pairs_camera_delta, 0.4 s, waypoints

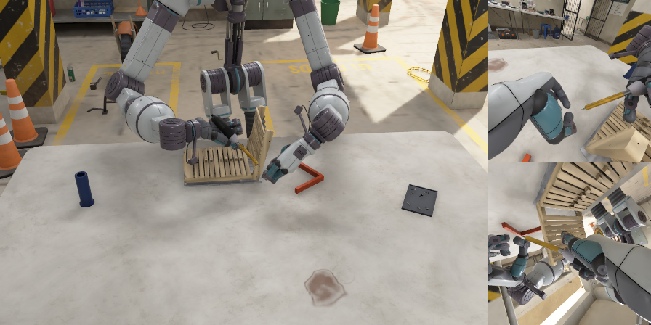R 11 -128 1540, 95 -28 -10, 11 1 99, 0, tips 85 117 98, 31 59 101, 7 49 87. L 75 34 1554, -60 44 66, 36 -59 72, 2, tips 24 -42 133, 27 -75 136, 9 -54 93. Base. Camera 966, 0 -84 -54

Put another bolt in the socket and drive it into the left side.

R: position x=-15 y=-62 z=+71 rotation rx=+7.6 ry=-17.0 rz=+14.6 thumb thumb_x=-2 thumb_y=+0 thumb_z=+1 index index_x=+0 index_y=-1 index_z=-4 middle middle_x=+1 middle_y=+2 middle_z=-5 | L: position x=+101 y=+6 z=-10 rotation rx=+6.2 ry=-16.6 rz=-16.5 grip=+1 thumb thumb_x=+0 thumb_y=+0 thumb_z=+0 index index_x=+0 index_y=+0 index_z=+0 middle middle_x=-1 middle_y=+0 middle_z=+0 | base forward=+0 left=+0 turn_left=+0.0
